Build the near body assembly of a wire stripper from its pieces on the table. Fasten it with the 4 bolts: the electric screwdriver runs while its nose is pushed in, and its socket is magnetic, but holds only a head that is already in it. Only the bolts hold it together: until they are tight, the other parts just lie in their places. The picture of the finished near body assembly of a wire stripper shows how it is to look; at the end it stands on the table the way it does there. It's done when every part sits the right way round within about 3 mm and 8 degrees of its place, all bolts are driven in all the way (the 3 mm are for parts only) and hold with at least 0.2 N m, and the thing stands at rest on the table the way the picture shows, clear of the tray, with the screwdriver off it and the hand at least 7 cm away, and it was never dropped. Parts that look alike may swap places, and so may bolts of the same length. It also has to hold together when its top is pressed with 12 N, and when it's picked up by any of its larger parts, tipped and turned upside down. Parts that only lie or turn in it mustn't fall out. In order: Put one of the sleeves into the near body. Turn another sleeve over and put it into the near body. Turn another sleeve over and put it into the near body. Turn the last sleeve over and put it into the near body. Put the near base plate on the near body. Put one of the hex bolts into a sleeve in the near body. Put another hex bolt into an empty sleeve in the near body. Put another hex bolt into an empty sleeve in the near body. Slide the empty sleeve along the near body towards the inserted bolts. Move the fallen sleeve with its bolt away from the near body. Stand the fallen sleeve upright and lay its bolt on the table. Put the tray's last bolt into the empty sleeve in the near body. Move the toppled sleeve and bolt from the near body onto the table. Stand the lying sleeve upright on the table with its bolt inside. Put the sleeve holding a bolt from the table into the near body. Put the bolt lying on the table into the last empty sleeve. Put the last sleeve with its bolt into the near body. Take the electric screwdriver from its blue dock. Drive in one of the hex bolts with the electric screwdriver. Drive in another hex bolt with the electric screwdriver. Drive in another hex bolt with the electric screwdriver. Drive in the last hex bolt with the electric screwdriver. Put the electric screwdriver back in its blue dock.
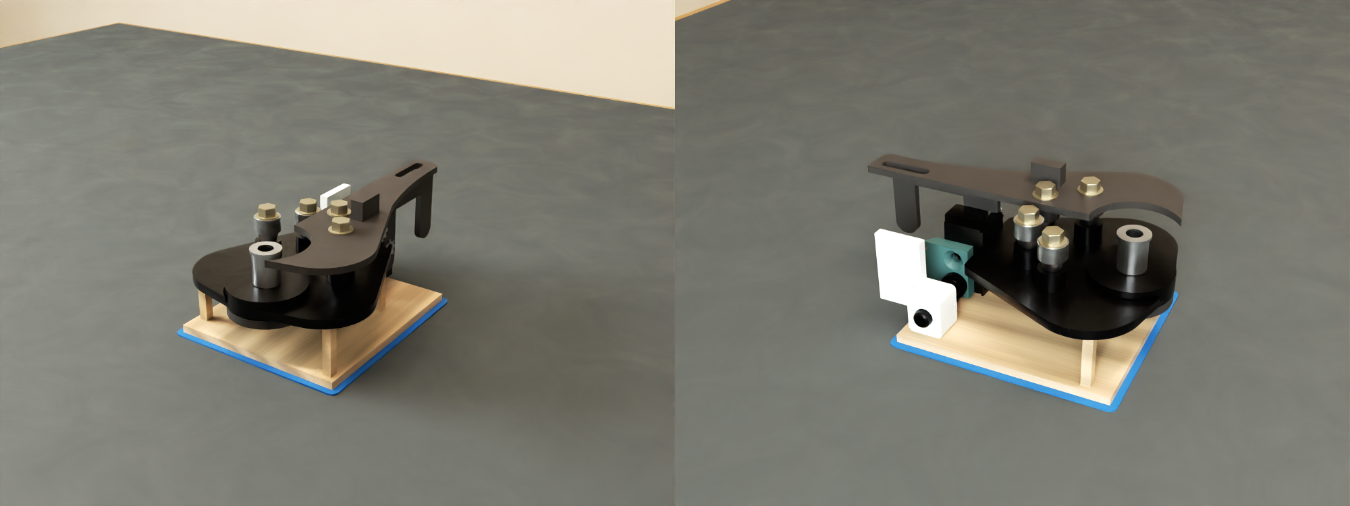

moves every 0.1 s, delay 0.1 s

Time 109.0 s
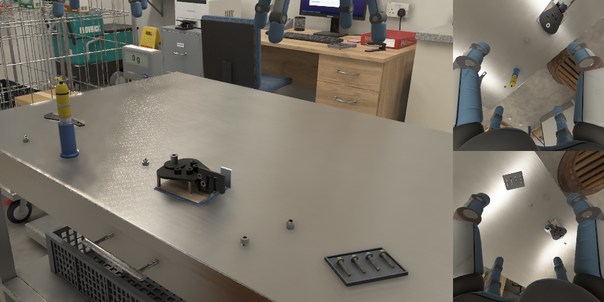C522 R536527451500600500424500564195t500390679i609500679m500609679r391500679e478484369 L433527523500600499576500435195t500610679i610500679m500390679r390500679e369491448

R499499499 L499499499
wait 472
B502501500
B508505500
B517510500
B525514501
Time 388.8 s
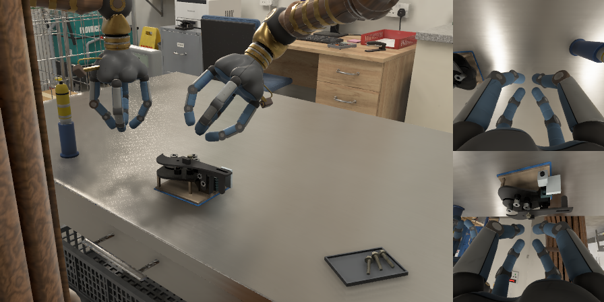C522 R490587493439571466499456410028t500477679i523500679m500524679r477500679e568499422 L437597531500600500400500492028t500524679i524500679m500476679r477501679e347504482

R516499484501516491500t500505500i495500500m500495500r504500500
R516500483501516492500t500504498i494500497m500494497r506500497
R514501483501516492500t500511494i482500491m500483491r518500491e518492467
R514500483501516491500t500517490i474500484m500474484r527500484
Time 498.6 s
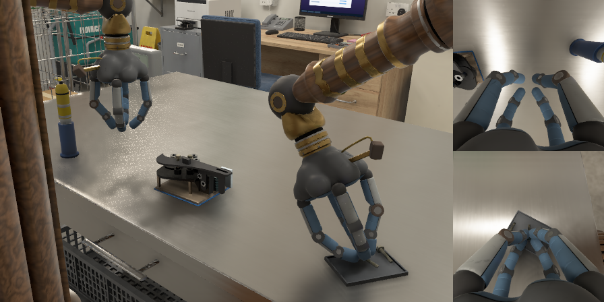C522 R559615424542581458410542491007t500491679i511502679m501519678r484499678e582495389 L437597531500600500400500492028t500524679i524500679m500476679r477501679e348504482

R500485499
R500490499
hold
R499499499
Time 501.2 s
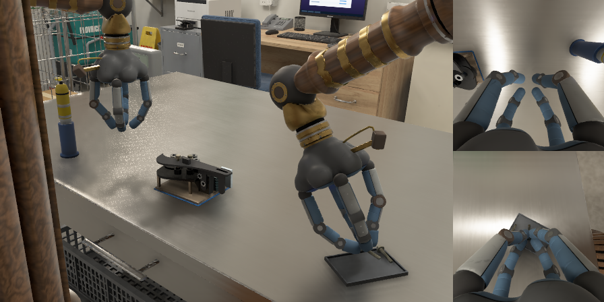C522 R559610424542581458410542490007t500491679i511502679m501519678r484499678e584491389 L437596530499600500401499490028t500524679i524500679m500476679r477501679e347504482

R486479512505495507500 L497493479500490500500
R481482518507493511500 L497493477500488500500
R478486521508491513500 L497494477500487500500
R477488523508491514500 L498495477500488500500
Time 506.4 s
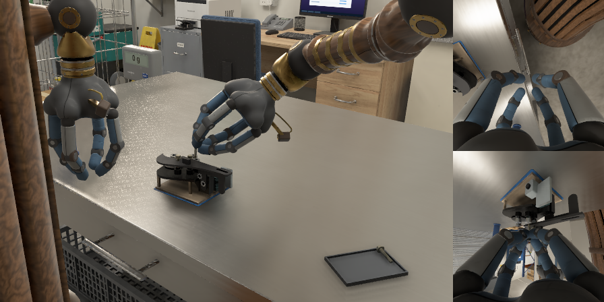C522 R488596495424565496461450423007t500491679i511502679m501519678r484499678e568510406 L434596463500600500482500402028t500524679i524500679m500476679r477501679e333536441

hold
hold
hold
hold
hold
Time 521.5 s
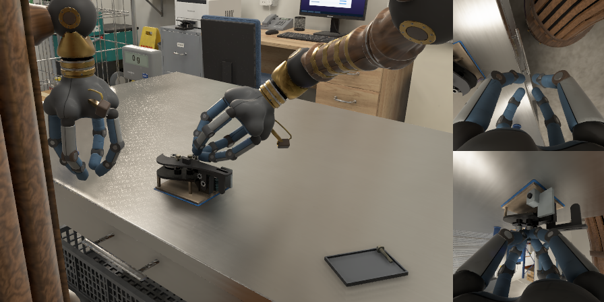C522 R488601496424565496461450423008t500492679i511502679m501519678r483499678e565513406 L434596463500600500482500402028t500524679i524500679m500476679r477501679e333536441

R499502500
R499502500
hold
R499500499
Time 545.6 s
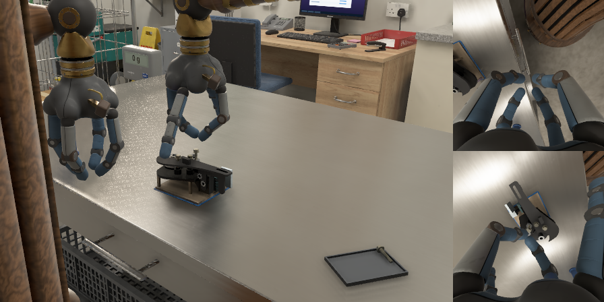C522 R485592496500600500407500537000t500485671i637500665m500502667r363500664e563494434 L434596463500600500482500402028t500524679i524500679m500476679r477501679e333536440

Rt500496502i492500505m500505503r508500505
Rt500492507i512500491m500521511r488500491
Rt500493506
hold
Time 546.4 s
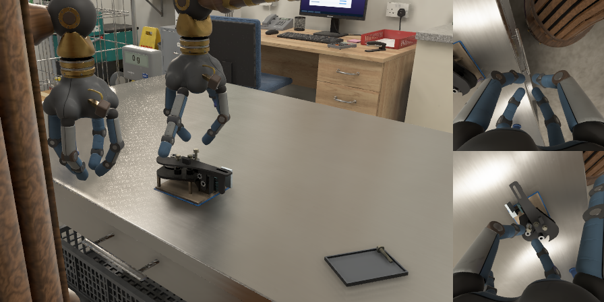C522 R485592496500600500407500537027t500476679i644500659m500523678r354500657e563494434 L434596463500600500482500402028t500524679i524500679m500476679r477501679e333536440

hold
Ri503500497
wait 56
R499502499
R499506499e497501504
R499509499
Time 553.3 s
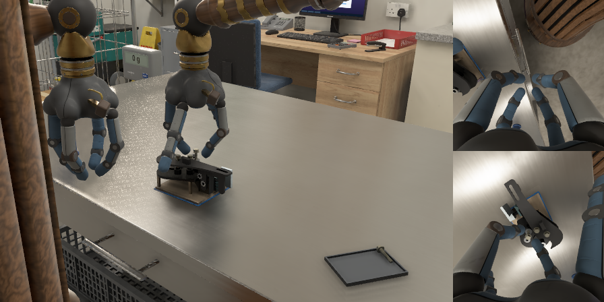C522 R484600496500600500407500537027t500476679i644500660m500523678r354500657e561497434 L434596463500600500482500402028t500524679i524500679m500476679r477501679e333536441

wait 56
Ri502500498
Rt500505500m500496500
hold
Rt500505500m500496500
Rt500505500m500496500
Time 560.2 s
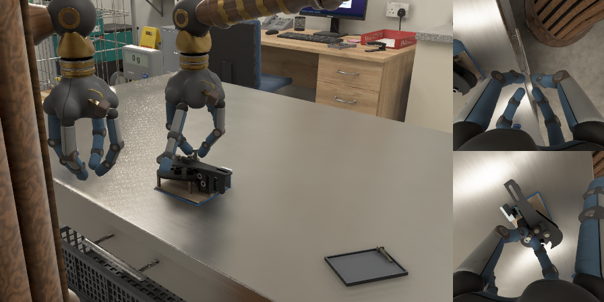C522 R484600496500600500407500537011t500486679i637500665m500516678r360500662e561497434 L434596463500600500482500402028t500524679i524500679m500476679r477501679e333536441

Rr507500505
Ri501500499m500494498r506500504
Rr503500502
Rr502500501
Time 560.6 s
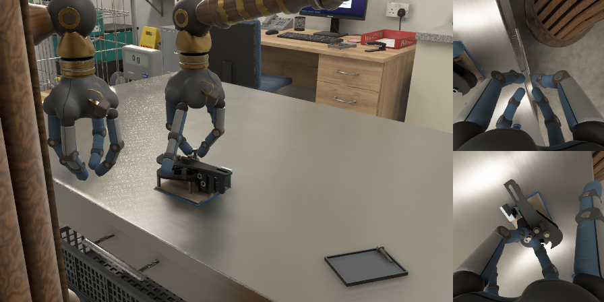C522 R484600496500600500407500537010t500487679i634500668m500517679r367500668e561497434 L434596463500600500482500402028t500524679i524500679m500476679r477501679e333536441

hold
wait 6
R499499499
R499498499m500493496
R499498499
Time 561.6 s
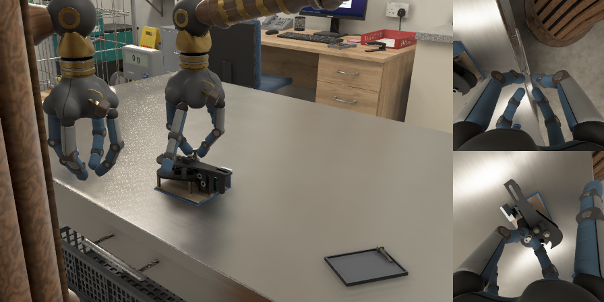C522 R484600496500600500407500537010t500487679i634500667m500517680r368500668e561497434 L434596463500600500482500402028t500524679i524500679m500476679r477501679e333536441

hold
R499499499
Rm500494497
hold
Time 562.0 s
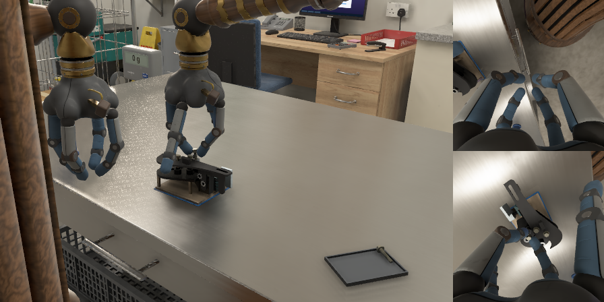C522 R484599496500600500407500537010t500486679i634500667m500516679r368500668e561497434 L434596463500600500482500402028t500524679i524500679m500476679r477501679e333536441

hold
hold
hold
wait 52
R499498499
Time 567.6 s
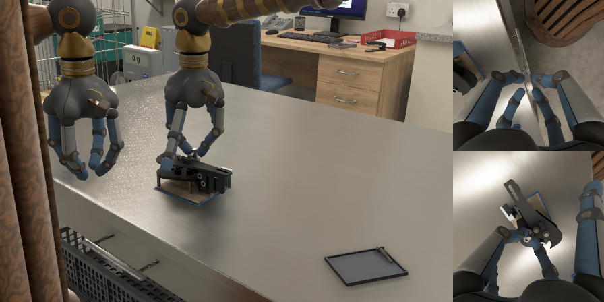C522 R484599496500600500407500537010t500486679i634500667m500516679r368500668e561497434 L434596463500600500482500402028t500524679i524500679m500476679r477501679e333536441

R500497498
R501498498502500502500
R501499498504500505500
R501499498505500505500
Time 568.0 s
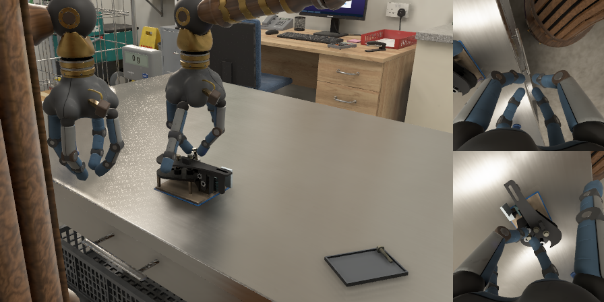C522 R484599496497600503407496537010t500486679i634500667m500516679r368500668e564497431 L434596463500600500482500402028t500524679i524500679m500476679r477501679e333536441

R501499497505500505500
R501499497505500505500
R501499497504500505500
hold
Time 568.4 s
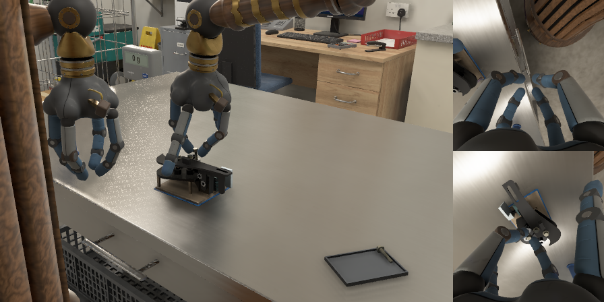C522 R485599495489599510408486537010t500486679i634500667m500516679r368500668e568499423 L434596463500600500482500402028t500524679i524500679m500476679r477501679e333536441

hold
hold
hold
hold
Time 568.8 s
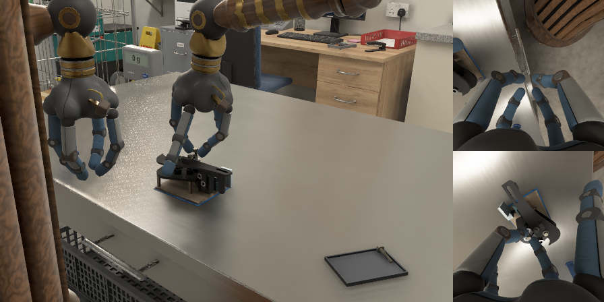C522 R485599495488599510408486537010t500486679i634500667m500516679r368500668e568499422 L434596463500600500482500402028t500524679i524500679m500476679r477501679e333536441

hold
hold
hold
hold
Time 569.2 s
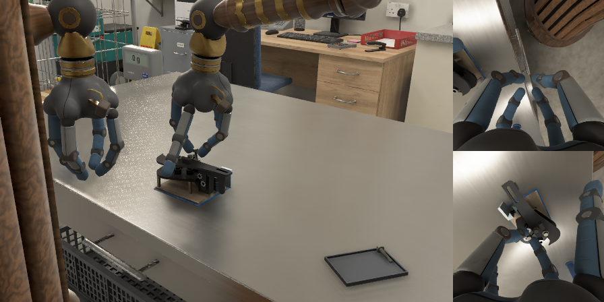C522 R485599495488599510408486537010t500486679i634500667m500516679r368500668e568499422 L434596463500600500482500402028t500524679i524500679m500476679r477501679e333536441

hold
hold
hold
hold
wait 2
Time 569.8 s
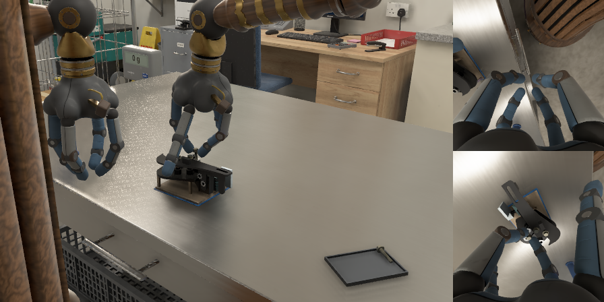C522 R485599495488599510408486537010t500486679i634500667m500516679r368500668e568499422 L434596463500600500482500402028t500524679i524500679m500476679r477501679e333536441

hold
hold
hold
hold
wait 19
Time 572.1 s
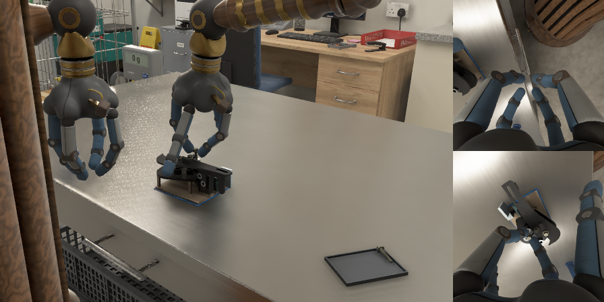C522 R485599495488599510408486537010t500487679i634500667m500516679r368500668e568499422 L434596463500600500482500402028t500524679i524500679m500476679r477501679e333536441

hold
hold
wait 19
R500499500501500501500
R500499500502500502500
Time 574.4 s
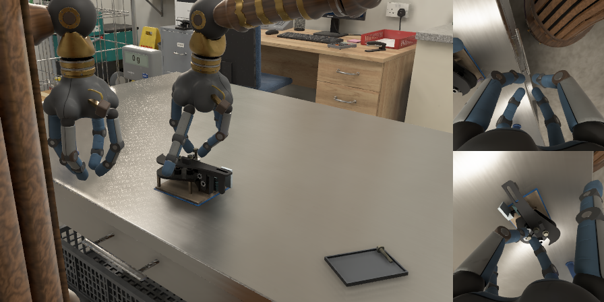C522 R485599495488599510408485537009t500487679i634500667m500516679r368500668e568499422 L434596463500600500482500402028t500524679i524500679m500476679r477501679e333536441

R500499499502500502500
R500499499502500502500
R500500499502500503500
hold
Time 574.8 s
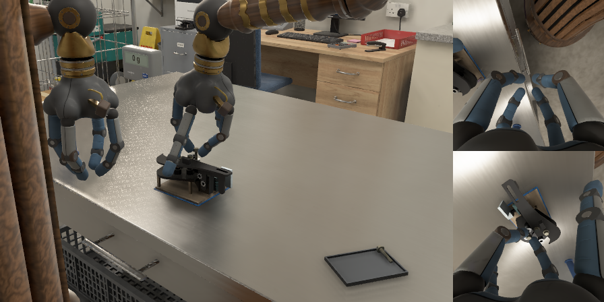C522 R485599495485598513409481536009t500487679i634500667m500516679r368500668e570500419 L434596463500600500482500402028t500524679i524500679m500476679r477501679e333536441

hold
R499499499
hold
hold
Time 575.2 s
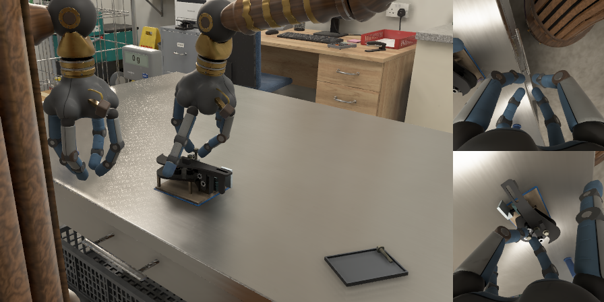C522 R485599495484598513409480536009t500487679i634500667m500516679r368500668e570500418 L434596463500600500482500402028t500524679i524500679m500476679r477501679e333536441

hold
hold
hold
hold
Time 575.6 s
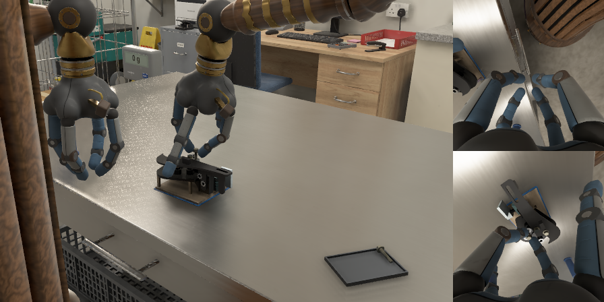C522 R485599495484598513409480536009t500487679i634500667m500516679r368500668e570500418 L434596463500600500482500402028t500524679i524500679m500476679r477501679e333536441

hold
hold
hold
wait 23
R499499500
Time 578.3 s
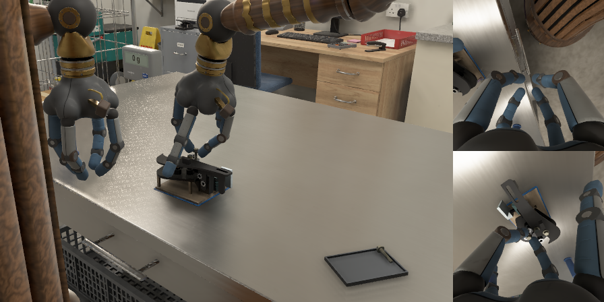C522 R485599495484598513409480536009t500487679i634500667m500516679r368500668e570500418 L434596463500600500482500402028t500524679i524500679m500476679r477501679e333536441

hold
R499500499
hold
R499500499
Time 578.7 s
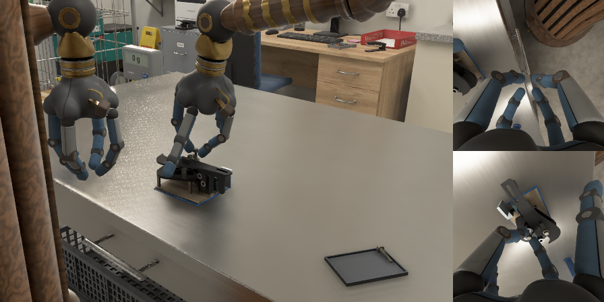C522 R485599495484598513409480536009t500487679i634500667m500516679r368500668e570500418 L434596463500600500482500402028t500524679i524500679m500476679r477501679e333536441

R499501499
hold
R499501500
R499500500
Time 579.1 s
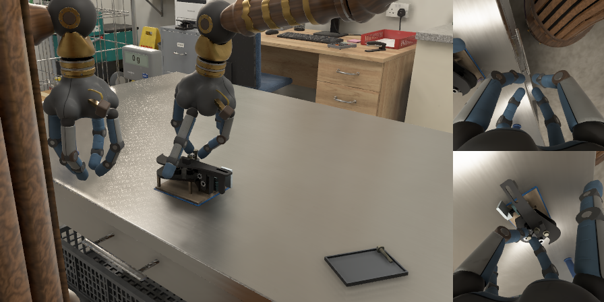C522 R485600495484598513409480536009t500487679i634500667m500516679r368500668e569500418 L434596463500600500482500402028t500524679i524500679m500476679r477501679e333536441

hold
hold
hold
hold
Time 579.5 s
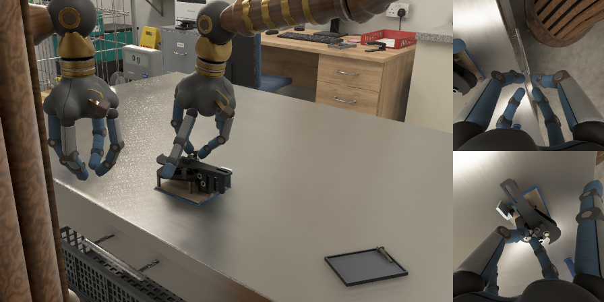C522 R485600496484598513409480536009t500487679i634500667m500516679r368500668e569500418 L434596463500600500482500402028t500524679i524500679m500476679r477501679e333536441

hold
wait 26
Rt500506497m500492496r499500500
Rt500513493m500482490r500500501
R499500499t500521487i502500499m500471480r504500503
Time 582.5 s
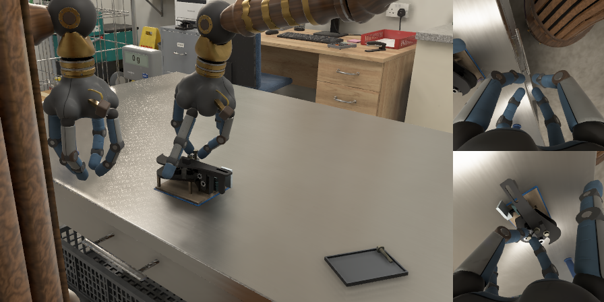C522 R485600496484598513409480536008t500488679i634500667m500515679r367500668e569500418 L434596463500600500482500402028t500524679i524500679m500476679r477501679e333536441

Rt500523485i499500501m500466476r506500504
R499501499t500518489m500474483r503500502
Rt500505497i499500501m500491495r498500499
Rt500497501m500501500r496500497
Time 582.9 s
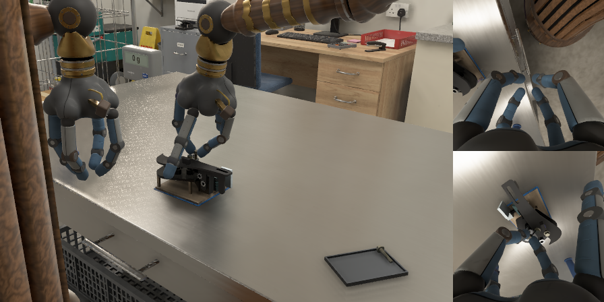C522 R485600495484598513409480536004t500490677i634500668m500514678r371500671e569500418 L434596463500600500482500402028t500524679i524500679m500476679r477501679e333536441

Rt500496501i501500499m499502500
Rt500497501i501500499m499503501
Rt500498500m499504501
Rt500496499i505500497m500506501r497500498
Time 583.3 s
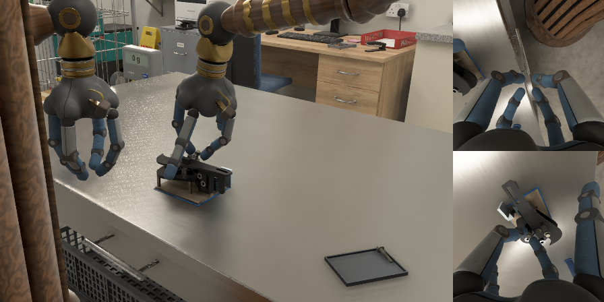C522 R485600495484598513409480536014t500483680i631500670m500517679r368500668e569500418 L434596463500600500482500402028t500524679i524500679m500476679r477501679e333536441

Rt500493499i510500492m500507500r492500494
Ri510500492r489500492
Rt500496500i510500492r490500492
Ri507500494r494500495
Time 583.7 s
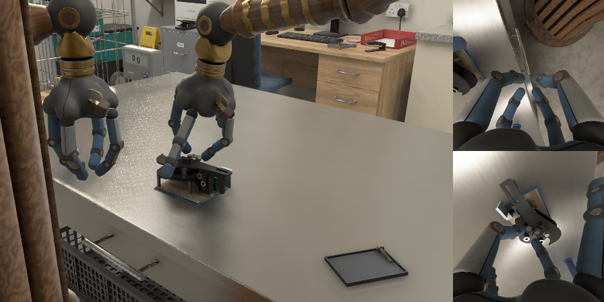C522 R485600495484598513409480536027t500476679i641500662m500523679r357500660e569500418 L434596463500600500482500402028t500524679i524500679m500476679r477501679e333536441

Rr498500498
Rr495500496
Ri503500497
Rr496500497
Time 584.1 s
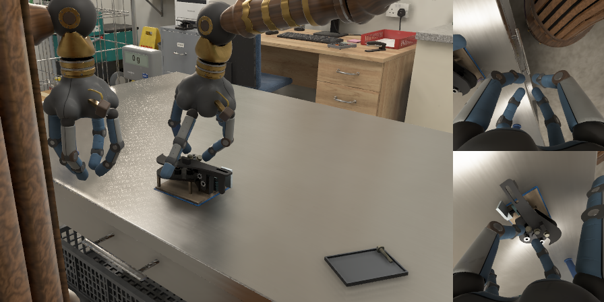C522 R485600495484598513409480536028t500476679i642500661m500523679r355500658e569500418 L434596463500600500482500402028t500524679i524500679m500476679r477501679e333536441

Ri505500496
hold
Ri503500497
hold
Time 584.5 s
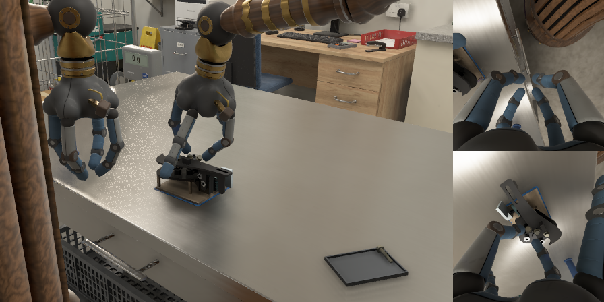C522 R485600495484598513409480536028t500476679i646500657m500523679r355500658e569500418 L434596463500600500482500402028t500524679i524500679m500476679r477501679e333536441

hold
hold
R499494499
R499488499
R499485499
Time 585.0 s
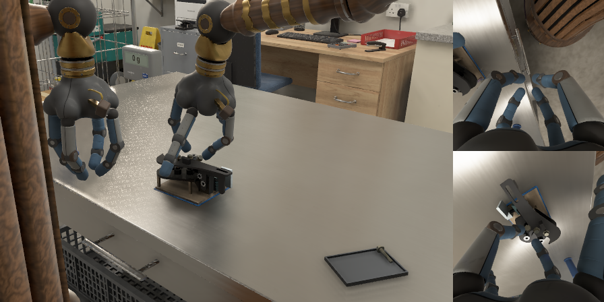C522 R485598495484598513409480536028t500476679i646500657m500524679r355500658e570500418 L434596463500600500482500402028t500524679i524500679m500476679r477501679e333536441

R498484499e504491505
R498483499
R498483500
R499489500
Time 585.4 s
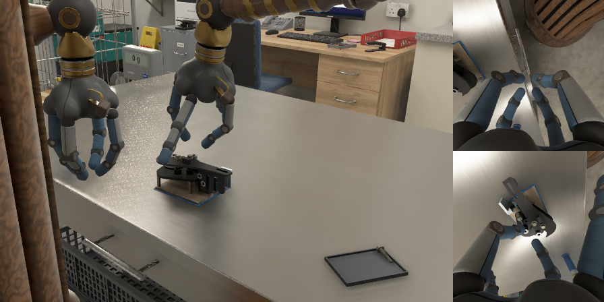C522 R485591495484598514409480536028t500476679i646500657m500524679r355500658e572496419 L434596463500600500482500402028t500524679i524500679m500476679r477501679e333536441

hold
hold
hold
hold
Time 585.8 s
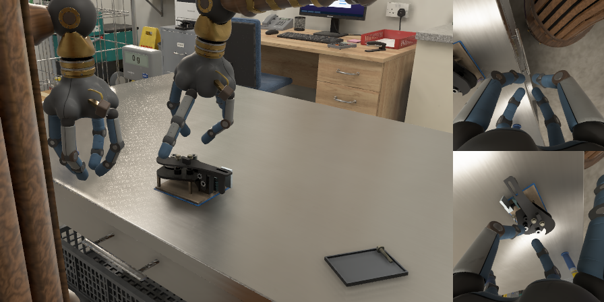C522 R485590496484598513409480536028t500476679i646500657m500524679r355500658e572496419 L434596463500600500482500402028t500524679i524500679m500476679r477501679e333536441

hold
R499499499
hold
hold
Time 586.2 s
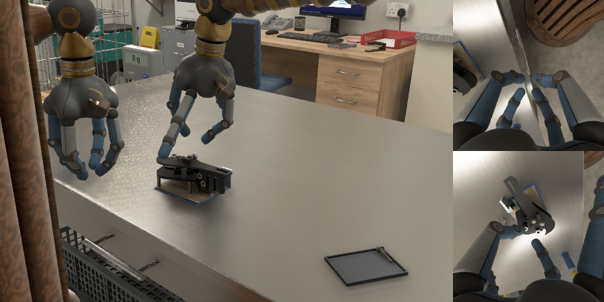C522 R485590495484598513409480536028t500476679i646500657m500524679r355500658e572496419 L434596463500600500482500402028t500524679i524500679m500476679r477501679e333536441

R499499499
hold
hold
R499499499
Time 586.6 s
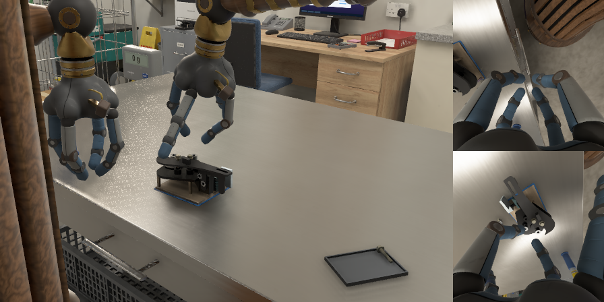C522 R484590495484598513409480536028t500476679i646500657m500524679r355500658e572496419 L434596463500600500482500402028t500524679i524500679m500476679r477501679e333536441

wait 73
R499500500499501499500
R497502505496504496500t500503499i498500502m500495498r500499500
R495505511493508492500t500507497i493500506m500490495r503500503
R494507513491509490500t500513493i493500506m500481490r506500505
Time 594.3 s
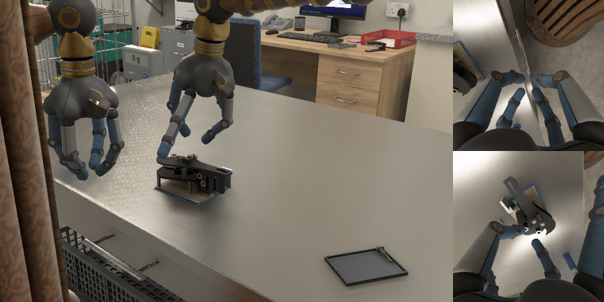C522 R484591497488599510410485541024t500478678i646500658m500521678r355500659e568496426 L434596463500600500482500402028t500524679i524500679m500476679r477501679e333536441

R495509512491509490500t500516491i492500506m500477487r509500507
R496511508494506493500t500511494i492500506m500484491r508500506
R498512504t500504498i492500506m500494497r508500506
R499507501t500489507i509500493m500517510r491500492
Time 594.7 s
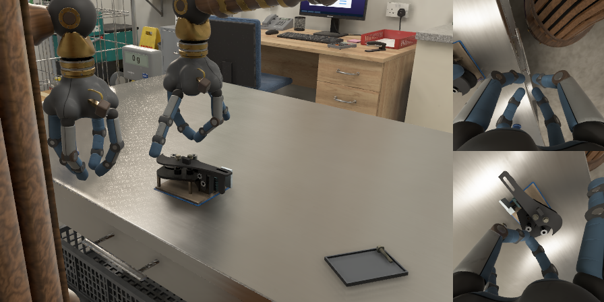C522 R483596501500600499414501551000t500490672i636500666m500505669r364500666e559498436 L434596463500600500482500402028t500524679i524500679m500476679r477501679e333536441

Rr489500491
Rt500491505
hold
hold
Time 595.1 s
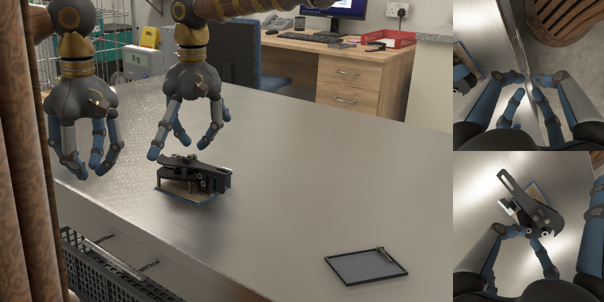C522 R483597502500600500414500551021t500479679i645500658m500520679r355500658e559498436 L434596463500600500482500402028t500524679i524500679m500476679r477501679e333536441

hold
hold
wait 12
R500500499
R499506499
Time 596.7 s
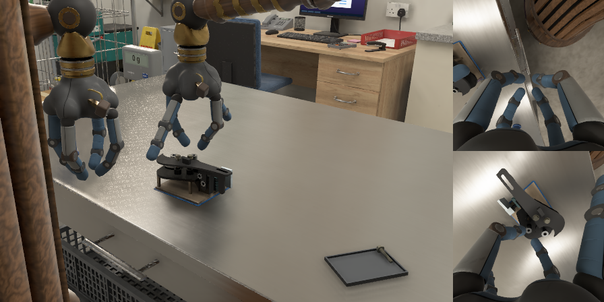C522 R483597502500600500414500551023t500479679i646500658m500521679r354500658e559498436 L434596463500600500482500402028t500524679i524500679m500476679r477501679e333536441

R499512499
R499513499
R500511500
R500509499
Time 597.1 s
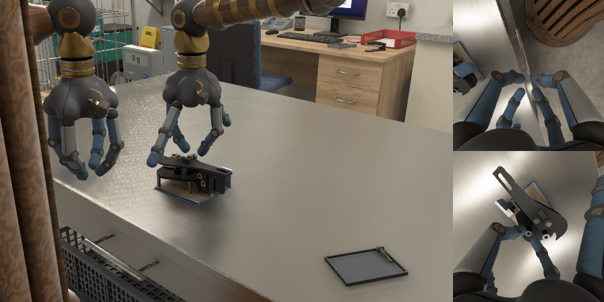C522 R483602502500600500414500551023t500479679i646500658m500521679r354500658e557501436 L434596463500600500482500402028t500524679i524500679m500476679r477501679e333536441

R500508499
R499505499
R499501499
hold
